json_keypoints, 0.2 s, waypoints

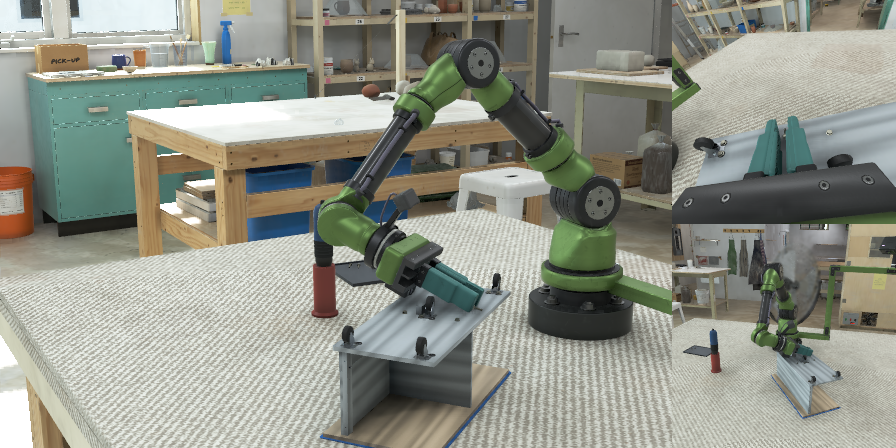R 336 144 142, -49 78 -39, 85 53 0, 12. Camera 1087 1149 540, -46 -85 -23, -88 48 -2
{"arm": {"points": [394.5, 50.2, 189.3, 322.7, 135.6, 142.2, 349.8, 152.5, 142.2]}}

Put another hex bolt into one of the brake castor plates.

{"arm": {"points": [393.7, 49.8, 189.4, 326.9, 138.3, 142.3, 343.9, 148.8, 142.3]}}
